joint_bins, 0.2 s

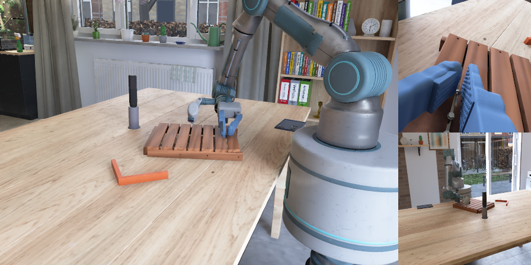R joints 32 56 102 32 87 12, 398 -72 56, -37 85 -37, 92 40 0, 6. Torso joints 117. Base. Camera 66 942 405, 37 -87 -32, -92 -40 3

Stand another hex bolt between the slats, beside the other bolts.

128 127 129 128 127 128 25 128 128 128 128
